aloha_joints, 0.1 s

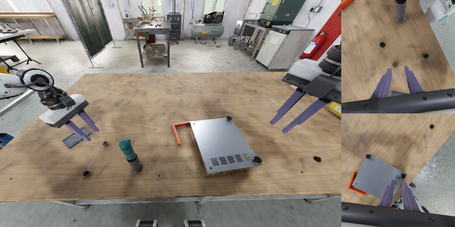R joints 114 71 -89 115 -73 107 -72, 369 -331 268, 0 0 -100, -87 -50 0, 24. L joints 113 65 -122 99 -73 76 -79, 441 349 113, -4 -15 -99, -96 29 0, 40. Torso joints 319. Base. Head 0 45. Camera 151 0 531, 71 0 -71, 0 -100 0
[1.973, 1.142, -2.133, 1.725, -1.282, 1.320, -1.375, 0.31, 1.981, 1.232, -1.560, 2.011, -1.267, 1.867, -1.265, 0.19, 0.319, 0.000, 0.000, 0.000, 0.000, 0.787]

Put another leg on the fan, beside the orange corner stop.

[1.906, 1.115, -2.135, 1.665, -1.277, 1.260, -1.392, 0.31, 1.981, 1.232, -1.560, 2.012, -1.267, 1.867, -1.265, 0.19, 0.319, 0.000, 0.000, 0.000, 0.000, 0.786]
